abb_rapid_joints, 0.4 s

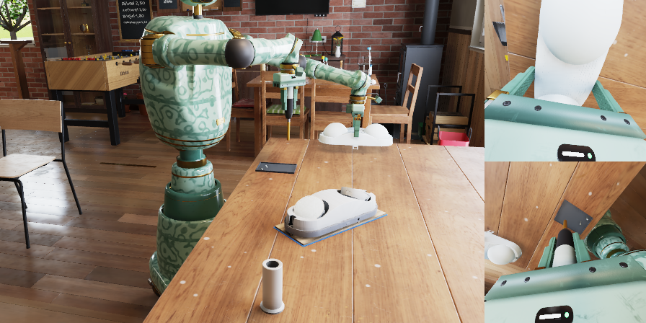R joints 97 6 -90 93 125 -110 154, 421 42 245, 0 0 -100, -52 -85 0, 30. L joints 72 39 -71 53 102 -96 58, 586 390 89, 0 0 -100, 29 -96 0, 107. Torso joints 335. Base. Camera 995 -1344 542, -46 83 -32, 88 48 -2
T_ROB_R: MoveAbsJ [96.7,5.9,-89.7,93.2,125.3,-109.8,154.2], vmax, fine, tool0;
T_ROB_R: g_MoveTo 29.8;
T_ROB_L: MoveAbsJ [72.2,39.3,-71.4,52.5,102.4,-96.4,57.8], vmax, fine, tool0;
T_ROB_L: g_MoveTo 107.1;
Set_torso [334.6];
Set_base [0.0,0.0,0.0];

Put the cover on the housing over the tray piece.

T_ROB_R: MoveAbsJ [96.8,5.9,-89.6,93.3,125.4,-109.8,154.2], vmax, fine, tool0;
T_ROB_R: g_MoveTo 0.0;
T_ROB_L: MoveAbsJ [73.1,40.3,-71.2,54.2,103.4,-98.3,59.2], vmax, fine, tool0;
T_ROB_L: g_MoveTo 97.2;
Set_base [0.0,0.1,0.0];
